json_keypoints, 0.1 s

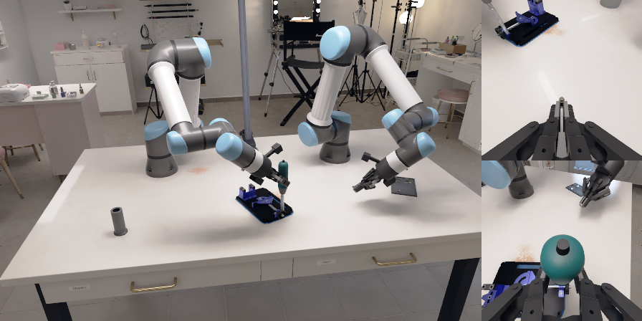R 526 45 163, -33 67 -66, 90 43 -1, 35. L 483 360 81, -34 -59 -73, -88 48 2, 3. Camera 1625 -210 785, -89 9 -44, 12 99 -3
{"right": {"points": [565.0, -36.3, 242.0, 500.8, 32.9, 163.0, 550.4, 56.3, 162.3]}, "left": {"points": [523.4, 430.9, 168.7, 472.9, 365.5, 80.9, 493.5, 354.3, 80.5]}}

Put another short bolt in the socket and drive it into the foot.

{"right": {"points": [564.7, -36.4, 250.3, 505.2, 35.0, 171.2, 545.9, 54.2, 170.6]}, "left": {"points": [538.9, 393.7, 157.5, 482.5, 316.7, 83.8, 503.0, 305.6, 83.5]}}
